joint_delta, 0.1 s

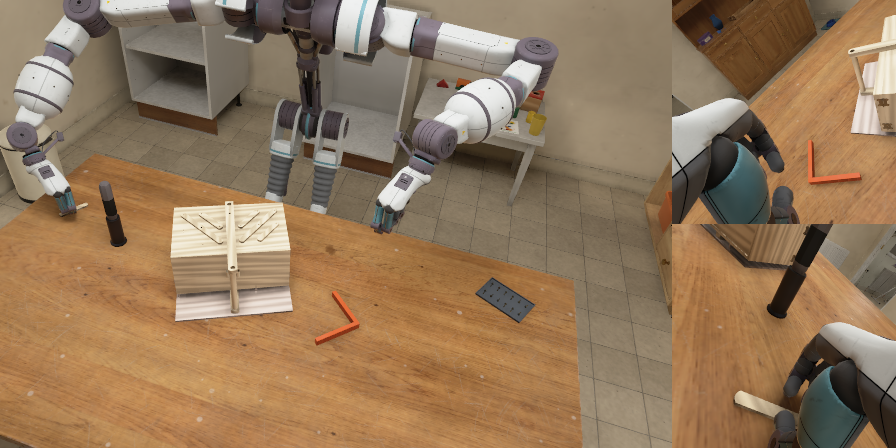R joints 84 74 -105 74 147 -46 -92, 574 -574 15, -5 9 -99, 56 83 5, 9, tips 24 37 134, 26 78 135, 8 55 93. L joints 53 91 -45 122 75 -45 17, 563 432 273, 0 0 -100, -94 34 0, 8, tips 24 -38 133, 26 -79 136, 9 -54 93. Torso joints 518. Base. Camera 1588 532 1150, -74 -17 -65, -29 95 8

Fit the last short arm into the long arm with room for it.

R487497504495510503487501t500500500i500500500m500500500 L500500500500500500500499t500500499m500500500 B500500500
